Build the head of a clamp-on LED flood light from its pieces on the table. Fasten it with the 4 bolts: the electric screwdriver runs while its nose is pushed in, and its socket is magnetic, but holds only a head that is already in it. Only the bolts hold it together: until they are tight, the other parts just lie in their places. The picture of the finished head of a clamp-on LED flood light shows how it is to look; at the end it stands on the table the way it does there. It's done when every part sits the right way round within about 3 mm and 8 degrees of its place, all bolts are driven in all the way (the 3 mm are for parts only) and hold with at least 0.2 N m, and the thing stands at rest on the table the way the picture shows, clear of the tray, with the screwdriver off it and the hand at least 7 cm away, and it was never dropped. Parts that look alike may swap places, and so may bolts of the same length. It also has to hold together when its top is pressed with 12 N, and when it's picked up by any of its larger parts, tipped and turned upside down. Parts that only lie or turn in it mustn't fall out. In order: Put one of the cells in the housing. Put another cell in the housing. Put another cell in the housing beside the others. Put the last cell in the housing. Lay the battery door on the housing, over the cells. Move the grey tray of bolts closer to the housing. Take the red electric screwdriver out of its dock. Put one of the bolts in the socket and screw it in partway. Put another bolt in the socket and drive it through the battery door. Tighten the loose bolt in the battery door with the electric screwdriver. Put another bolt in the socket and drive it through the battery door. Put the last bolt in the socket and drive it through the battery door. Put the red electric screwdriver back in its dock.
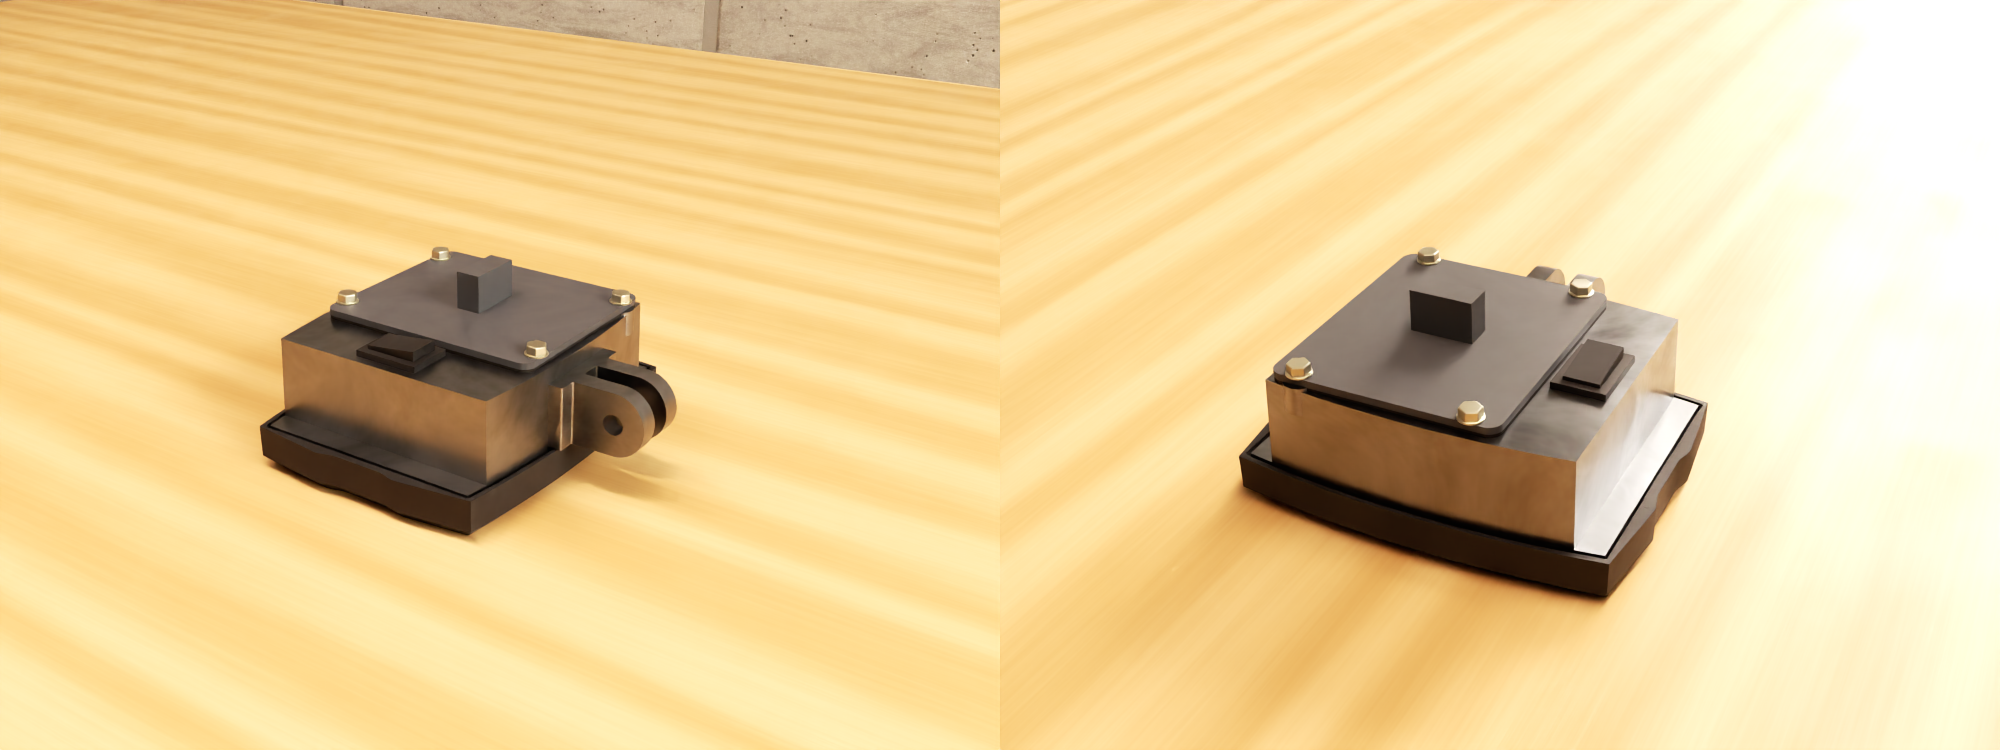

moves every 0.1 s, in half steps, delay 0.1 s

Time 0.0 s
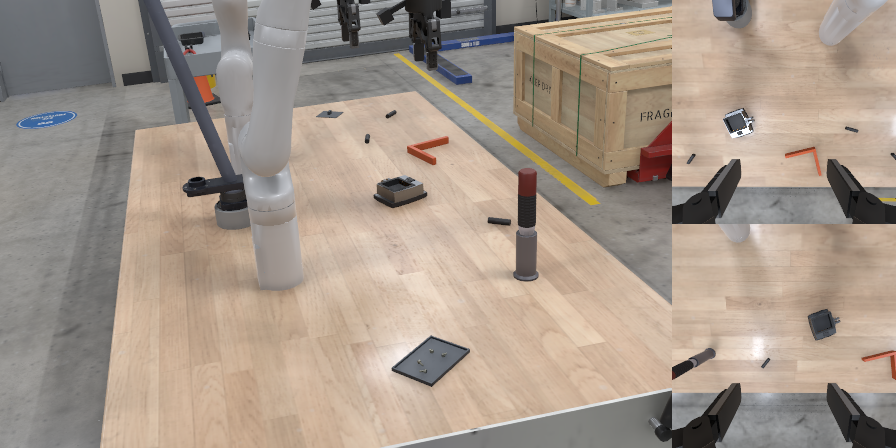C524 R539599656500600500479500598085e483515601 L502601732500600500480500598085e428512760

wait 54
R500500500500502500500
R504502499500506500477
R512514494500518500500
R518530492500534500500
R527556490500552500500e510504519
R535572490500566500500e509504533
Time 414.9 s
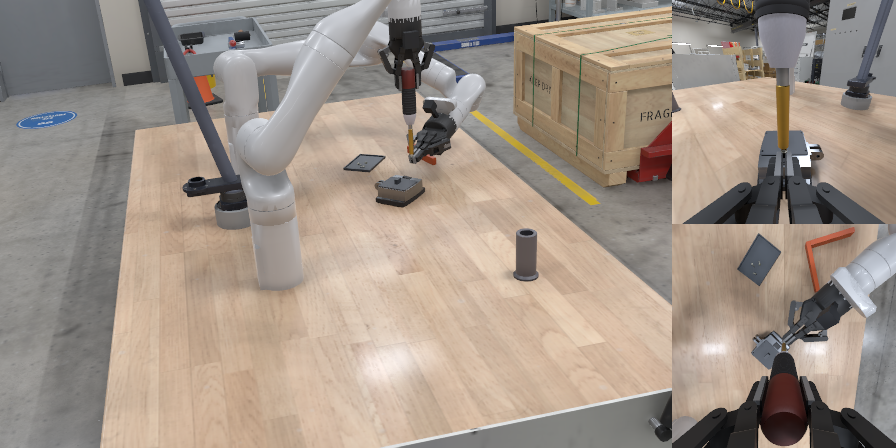C524 R533622704500600500598500520033e522539626 L535669706445525420418501557002e517618808

R502502502500514500500
R502502502500528502500
R500500500500536500500
R498500498500538500500
R498500498500540500500
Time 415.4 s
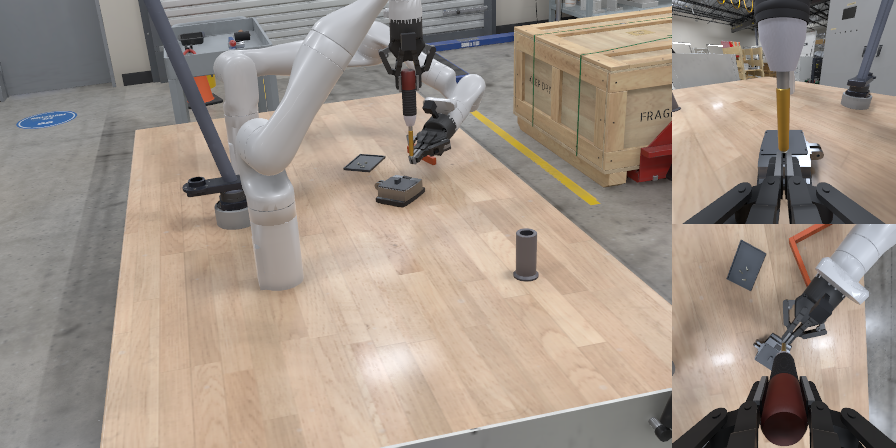C524 R533622704500600500600500499033e521538627 L535669706445525420418501557002e517618808

R502502498500544500500
R502500500500556500500e473482508
R502500502500568500500e451472518
R500500500498572500500e437466525
R500500498500572498500e433468526
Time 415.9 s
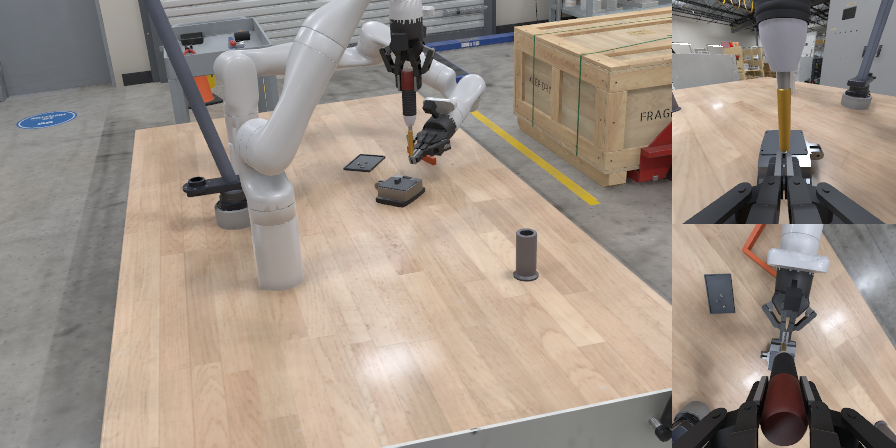C524 R534622704499600500586501450033e514533628 L535669706445525420418501557002e517618808

R500500498500572498500e434474528
R502500500498574498500e438480531
R502500500498562500500e448488529
R502500498500532500500
R502502498500504498500
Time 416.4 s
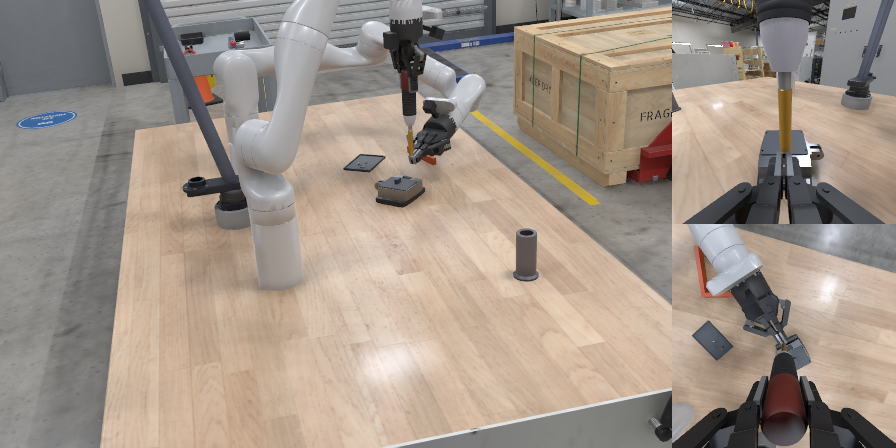C524 R534622704499600500541501409033e497527636 L535669706445525420418501557002e517618808

R502504500498480498500
R502504500498468500500 L500498500
R502504498500464500500
R500502498500468500500
R500500500500480500500
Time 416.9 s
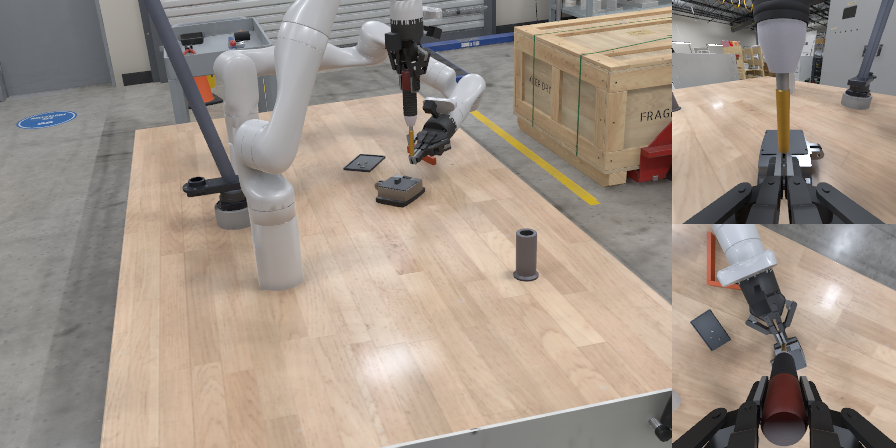C524 R534622704500600500562500421033e498528635 L535669706445525420418501557002e517618808

hold
hold
R500500500
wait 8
L500498500500500502500
hold
hold
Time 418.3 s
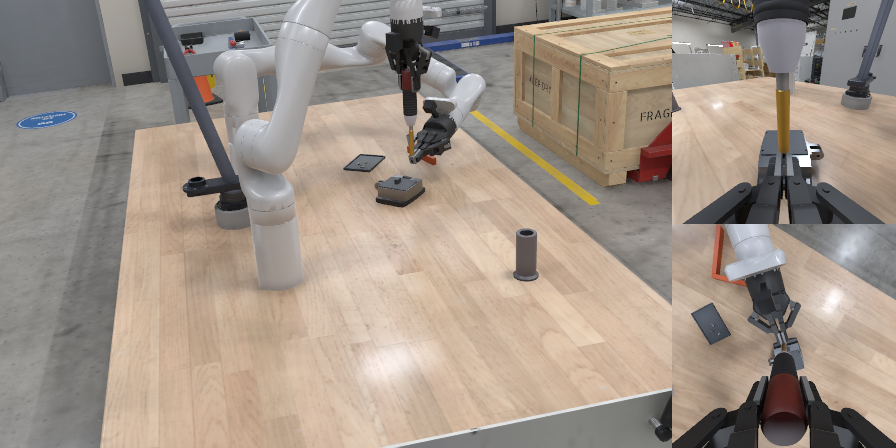C524 R534622704500600500564500423033e499528635 L535669706445525420418500557002e517618808

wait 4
R500498500
R500492500
R500490500
hold
R498498502
